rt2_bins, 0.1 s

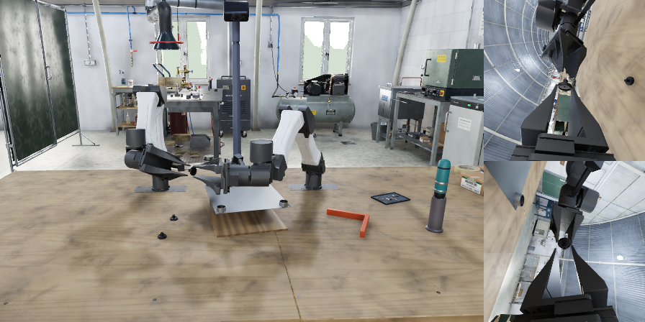R 437 -160 193, 66 75 8, -41 27 87, 25. L 463 -125 196, -2 -100 1, 5 -1 -100, 26. Camera 1451 -45 502, -96 4 -27, 4 100 0

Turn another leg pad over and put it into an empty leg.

0 130 126 125 121 129 121 151 136 126 128 133 122 135 174
